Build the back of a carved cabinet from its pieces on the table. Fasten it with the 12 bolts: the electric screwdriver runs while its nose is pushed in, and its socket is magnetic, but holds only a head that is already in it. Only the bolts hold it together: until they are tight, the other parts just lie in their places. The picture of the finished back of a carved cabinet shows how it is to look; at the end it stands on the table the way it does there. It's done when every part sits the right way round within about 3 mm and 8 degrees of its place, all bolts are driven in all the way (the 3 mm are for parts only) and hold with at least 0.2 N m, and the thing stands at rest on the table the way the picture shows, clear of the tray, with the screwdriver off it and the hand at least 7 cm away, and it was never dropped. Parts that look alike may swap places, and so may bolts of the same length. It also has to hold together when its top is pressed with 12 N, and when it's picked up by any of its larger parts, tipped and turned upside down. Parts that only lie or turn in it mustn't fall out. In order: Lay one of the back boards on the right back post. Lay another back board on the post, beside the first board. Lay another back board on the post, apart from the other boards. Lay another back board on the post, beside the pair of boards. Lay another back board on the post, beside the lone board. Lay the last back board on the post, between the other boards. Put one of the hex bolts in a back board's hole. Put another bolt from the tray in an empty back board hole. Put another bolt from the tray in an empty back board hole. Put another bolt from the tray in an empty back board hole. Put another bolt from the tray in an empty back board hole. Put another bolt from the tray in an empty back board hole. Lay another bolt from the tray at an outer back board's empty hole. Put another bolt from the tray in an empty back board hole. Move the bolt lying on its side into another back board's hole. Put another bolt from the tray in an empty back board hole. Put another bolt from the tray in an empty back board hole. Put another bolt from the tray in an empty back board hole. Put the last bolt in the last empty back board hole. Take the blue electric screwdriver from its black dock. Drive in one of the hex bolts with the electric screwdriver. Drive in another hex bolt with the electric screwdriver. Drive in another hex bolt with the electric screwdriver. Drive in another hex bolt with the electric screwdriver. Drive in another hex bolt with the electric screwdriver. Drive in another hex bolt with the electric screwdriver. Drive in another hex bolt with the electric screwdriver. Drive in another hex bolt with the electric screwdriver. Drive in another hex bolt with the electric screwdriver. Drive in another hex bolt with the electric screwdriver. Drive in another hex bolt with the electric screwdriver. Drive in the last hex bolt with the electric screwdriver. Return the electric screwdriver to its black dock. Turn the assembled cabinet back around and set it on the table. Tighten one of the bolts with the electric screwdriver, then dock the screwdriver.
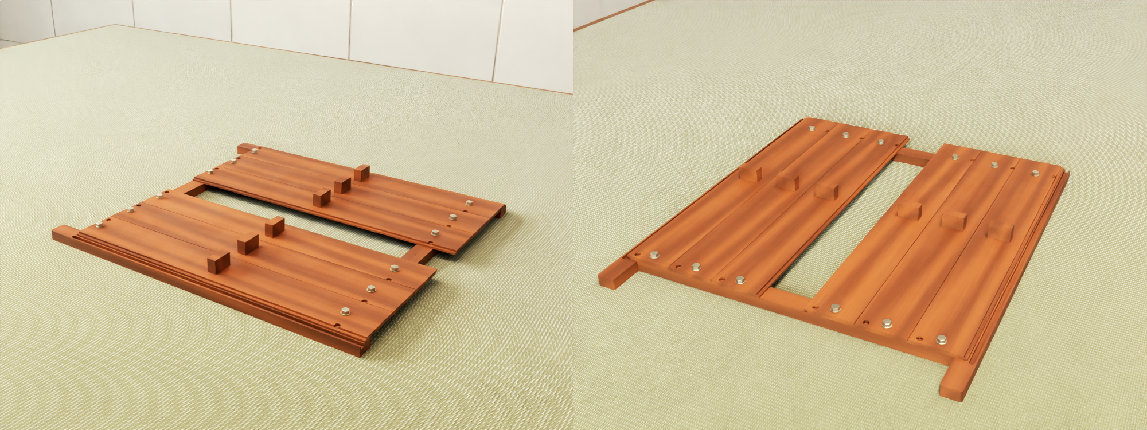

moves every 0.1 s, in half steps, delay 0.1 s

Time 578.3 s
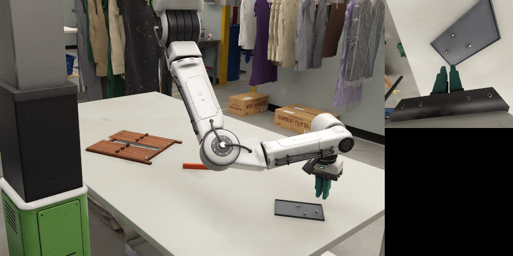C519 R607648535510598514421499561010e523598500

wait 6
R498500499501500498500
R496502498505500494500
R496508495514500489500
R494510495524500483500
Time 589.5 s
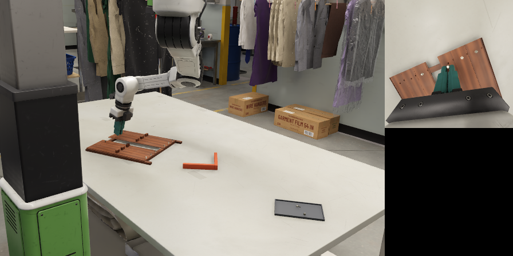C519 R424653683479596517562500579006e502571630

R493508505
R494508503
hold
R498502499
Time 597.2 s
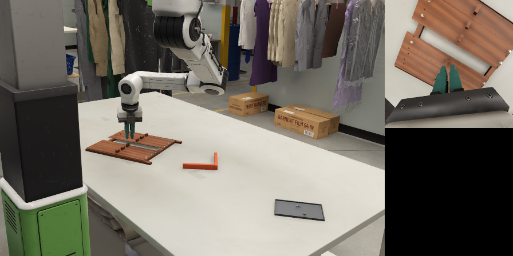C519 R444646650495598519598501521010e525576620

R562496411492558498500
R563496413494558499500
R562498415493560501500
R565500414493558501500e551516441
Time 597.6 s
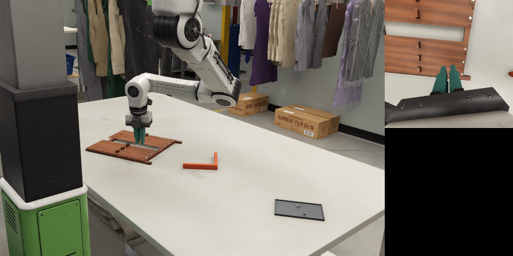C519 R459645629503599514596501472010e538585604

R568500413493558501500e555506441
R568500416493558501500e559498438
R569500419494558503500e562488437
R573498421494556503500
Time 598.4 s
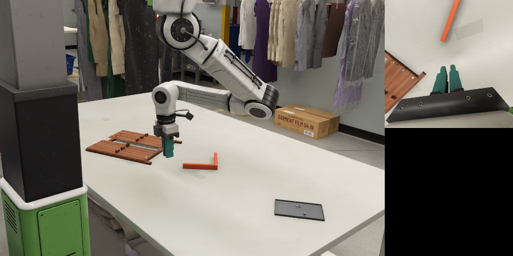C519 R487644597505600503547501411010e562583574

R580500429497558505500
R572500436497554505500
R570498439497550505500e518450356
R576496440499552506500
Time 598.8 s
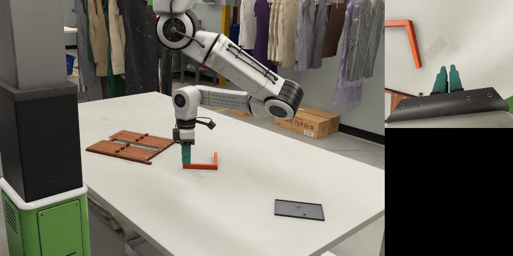C519 R503644583502600500506500400010e573574544

R581496436500554504500
R582498437500556504500
R583500440502556505500
R588502444502556505500e444434365
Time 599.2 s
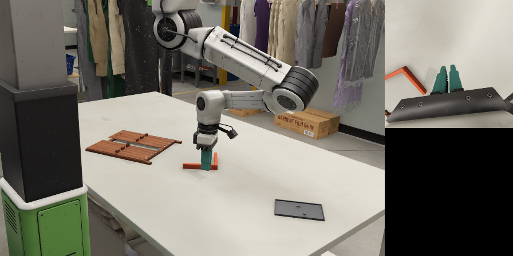C519 R521643569498600500466500406010e572559512

R590502443502558505500e425450375
R592502444504556505500
R591504446505554503500
R590504448505554503500
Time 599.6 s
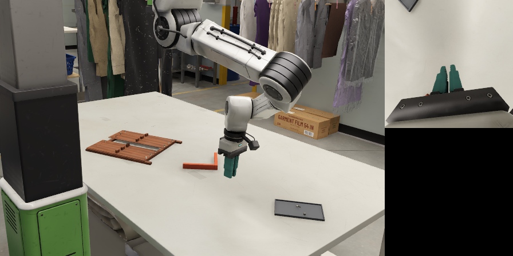C519 R540644557495600504430500429010e558546486

R590502448505556503500
R593502451505556503500
R594504454504554502500
R595506457504554500500
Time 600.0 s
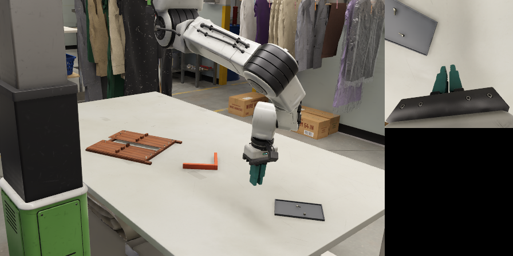C519 R560645547495599510407499464010e547540475

R596508458506554501500
R597508456506554501500
R596506458505554498500
R582508464505548498500
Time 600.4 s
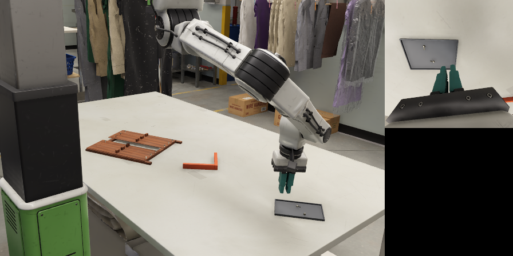C519 R581646537499599515400499504010e542542472

R565510471503538499500
R543510482503526499500
R527506491501514498500
R512502495501506498500
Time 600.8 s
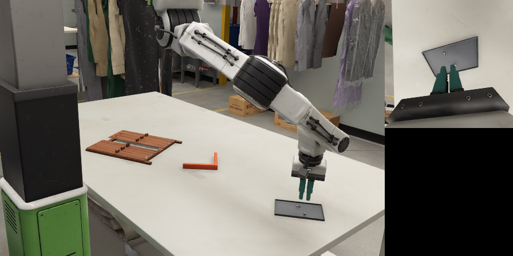C519 R594649532504598517404499530010e542547473

hold
hold
hold
R500500500
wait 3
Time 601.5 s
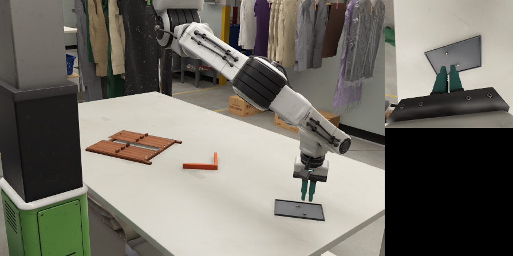C519 R595649532505598517405499530010e541547473

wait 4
R500502500504500497500
R498504499511502497500
R496508495522502493500
R497510494532504490500
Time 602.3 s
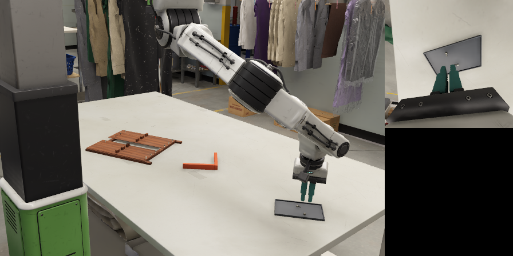C519 R594650531507596525405499531010e536551471

R496512491539504486500
R498514490544504485500
R499514488545504483500
R499512488542504484500
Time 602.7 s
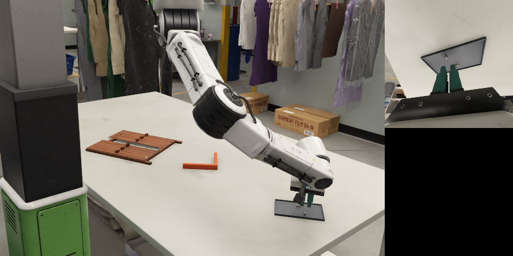C519 R594653529518583553406499534010e514568470

R497512489537504485500
R497510492529504488500
R497508496517502493500
R501506498508500497500
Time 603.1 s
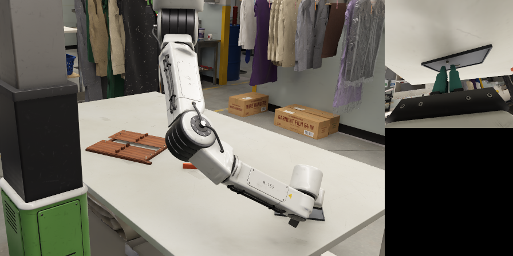C519 R594655528526567569407499536010e503581476

R500506500
R500506500
R500506500
R499506502
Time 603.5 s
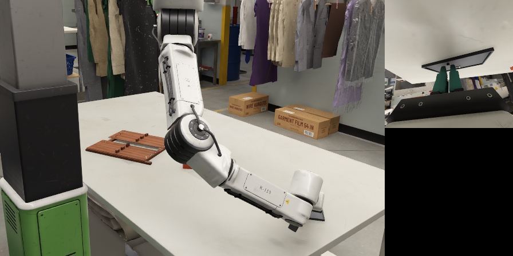C519 R594656528526567570407499536010e503582477

R499506502
R500504500
R501502498
hold
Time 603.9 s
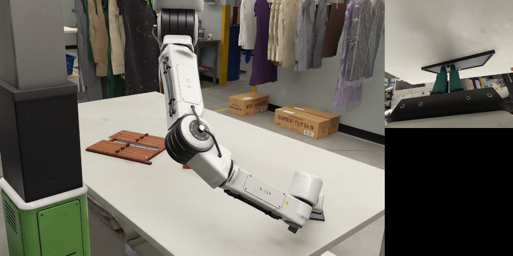C519 R594657528526567570407499536010e503583478

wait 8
R500500500500500500490
hold
hold
hold
hold
hold
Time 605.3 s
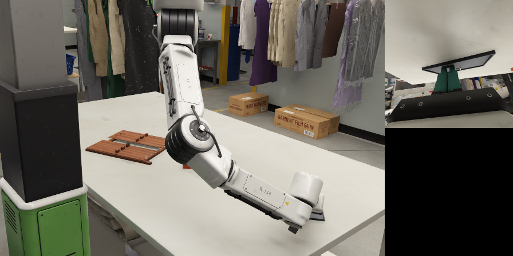C519 R594657528526567570407499536006e504583478

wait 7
R500498500
R500494500
R497486501498500499500
R496476503495498502500
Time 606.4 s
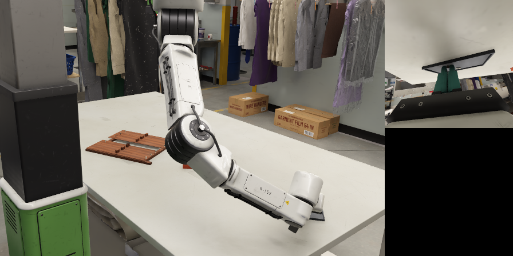C519 R594656528526567569407499536006e503582477

R492470507488496505500
R483468511476490508500
R470470518466482509500e544418455
R457474532459472510500
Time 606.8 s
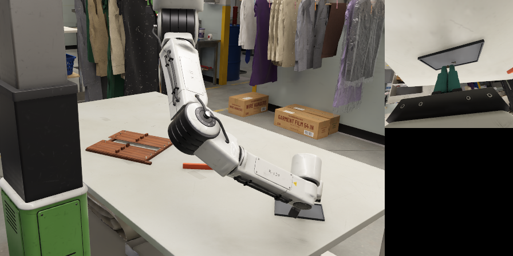C519 R591650529520577561405500531006e506574472

R444480543454462510500
R429484551456454506500e600406493
R420488555461448502500
R414490557467444499500
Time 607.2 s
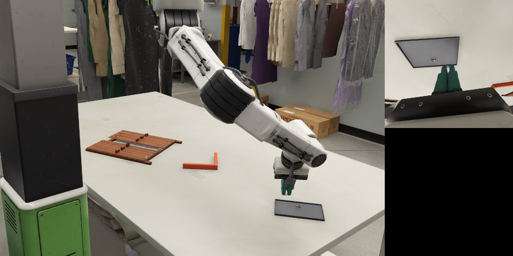C519 R575646540500594533400501496006e528549467

R411490558472442497500
R412492560475444496500
R413494563479444493500
R416494562482442491500
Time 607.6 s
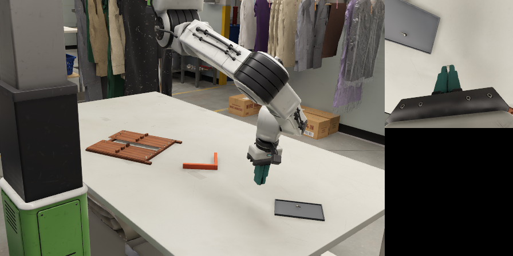C519 R558644551494599515408501460006e542544472

R415492560484442492500
R416494558488444492500
R413496559491444491500
R412498560491442491500
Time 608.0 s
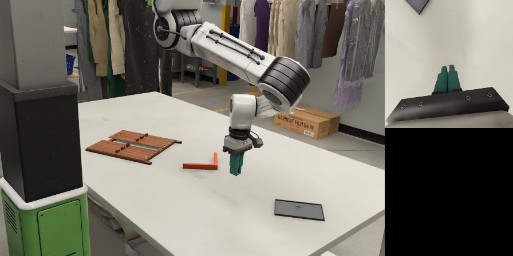C519 R540643564497600503434501425006e558549487

R415500564492442489500
R415500564495442488500
R413498563497442489500
R412498565497442492500
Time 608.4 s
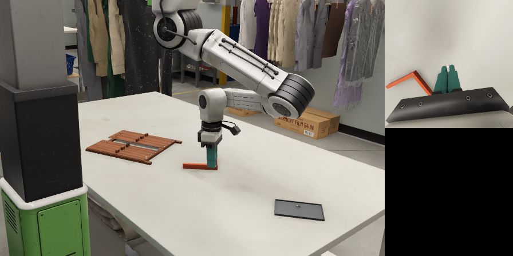C519 R519643579507600499478500403006e571567520

R413500568497442492500
R414500570500442491500
R413498568502442492500
R409496563502442492500
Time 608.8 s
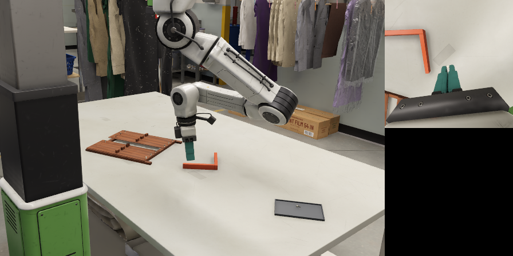C519 R503643592512599502516500401006e569579546

R408498560504442493500
R408500560503440495500
R411502559505440496500
R411502562505440496500
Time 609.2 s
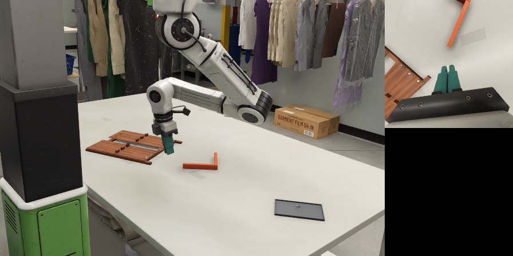C519 R484643605515598509557499418006e557588575

R410502564505440498500e437492609
R409504563505440498500e438460628
R410506566505440498500e436438631
R410504566504440500500
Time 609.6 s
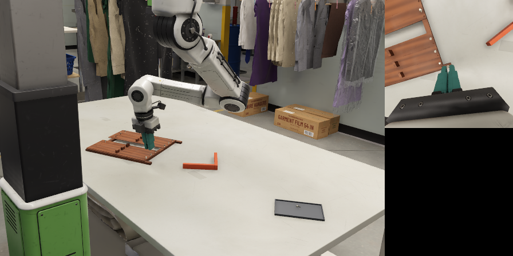C519 R464644619511598519587499451006e542586600

R410504564504440502500
R411504562504440502500
R412506565504438502500
R410506568504438502500
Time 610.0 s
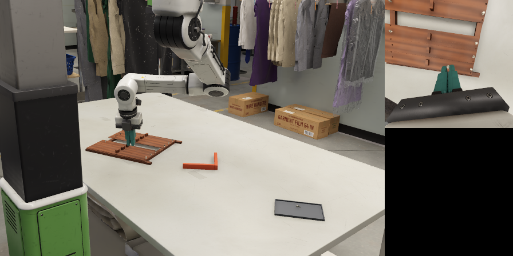C519 R445645632502597524600499494006e527577618

R410508568504440502500
R411510567502442501500
R415512564501444503500
R423518557501450503500
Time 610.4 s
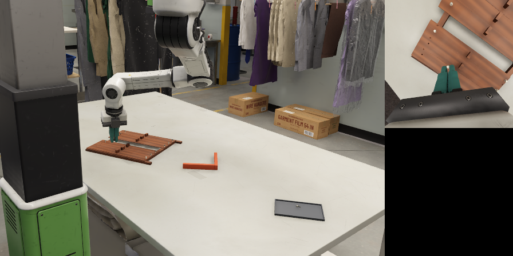C519 R423648648490597522590499543006e509570629

R439520547503460504500
R462518534503472504500
R481510524502484501500
R494504512
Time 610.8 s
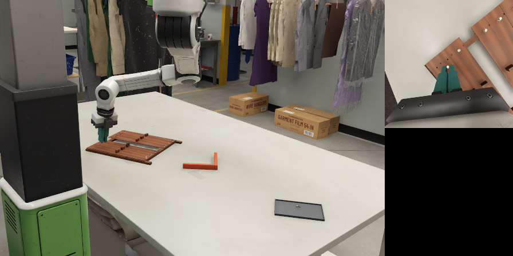C519 R413652655484597520578500562006e500569631

hold
hold
hold
hold
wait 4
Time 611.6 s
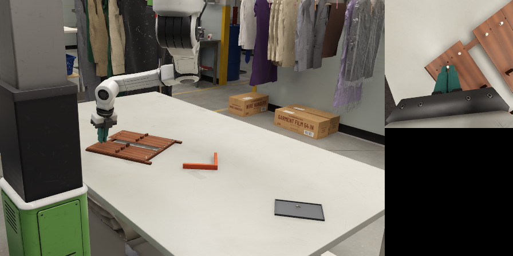C519 R413652656484597521578500562006e500569631

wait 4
R497502501
R495504504
R492508507
R492510507
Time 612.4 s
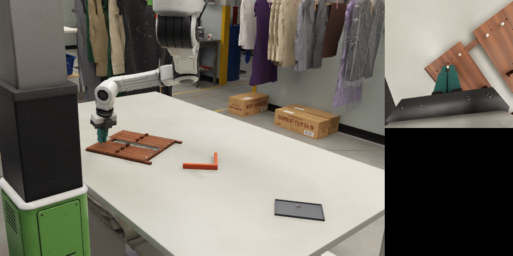C519 R412653657484597521578499562006e499569631

R495508506
R495506504
R497504501
R500504500
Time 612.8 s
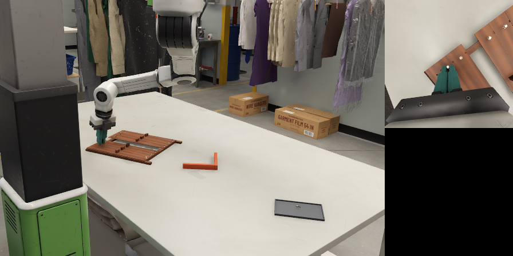C519 R411655658484597521578500562006e497570631

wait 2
R501500498
hold
R499502497
hold
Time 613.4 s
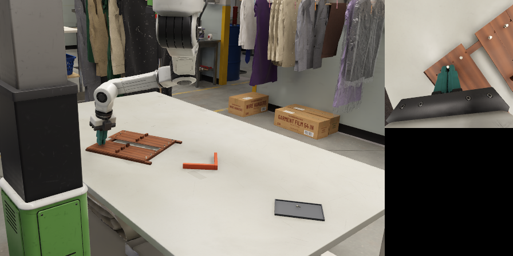C519 R411655658484597521578500562006e497570631

R500504500
hold
R501502498
R501502498
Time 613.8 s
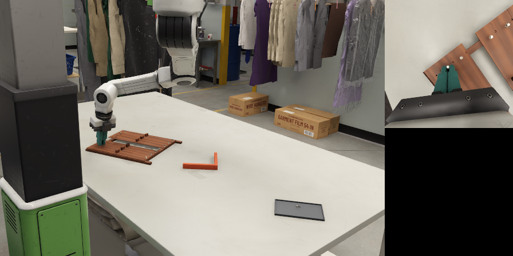C519 R411656658484597521578500562006e497571630

R500502500
R500502500
hold
R500500500
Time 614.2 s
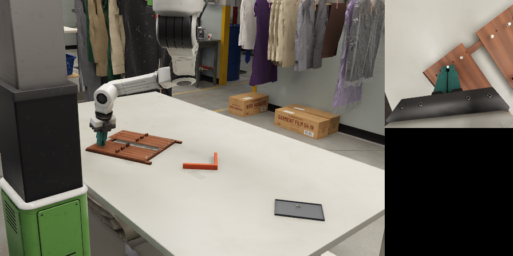C519 R411657657484597521578500562006e497571630

R500500500
hold
hold
hold
